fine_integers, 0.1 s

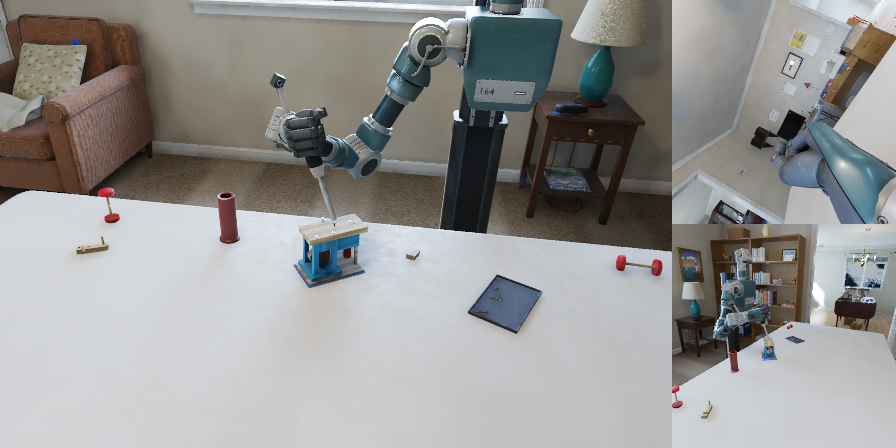R 478 -337 325, 34 89 30, 92 -37 7, 0, tips 35 65 102, 21 41 65, 5 39 66, -10 34 66, -22 30 63. Base. Camera 1397 -197 662, -85 -12 -51, -15 99 1
47761,-33704,32490,-11882,-8800,-16892,0,3544,6537,10200,2055,4105,6535,525,3941,6629,-957,3433,6559,-2158,2976,6301,0,0,0

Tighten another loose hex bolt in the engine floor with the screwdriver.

47656,-33758,32407,-11911,-8814,-16875,0,3427,6782,10049,2117,4595,5629,547,4440,5426,-1032,3954,4669,-2272,4089,4620,0,1,-1
